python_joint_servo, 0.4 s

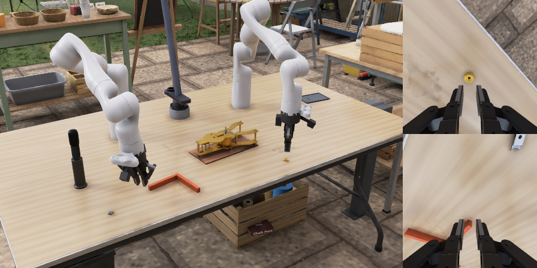R joints -41 62 -51 69 33 79 126, 569 -462 84, -18 21 -96, -75 -66 0, 19. L joints 30 52 24 72 -22 61 -48, 623 142 74, 0 0 -100, 70 -71 0, 20. Camera 1775 -952 876, -77 47 -44, 52 85 -1
right.servo_j([-0.721, 1.090, -0.895, 1.196, 0.583, 1.373, 2.200])
right.gripper.move(0.019)
left.servo_j([0.530, 0.916, 0.423, 1.249, -0.382, 1.058, -0.844])
left.gripper.move(0.020)

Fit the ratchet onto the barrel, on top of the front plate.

right.servo_j([-0.747, 1.210, -0.856, 0.866, 0.590, 1.571, 2.421])
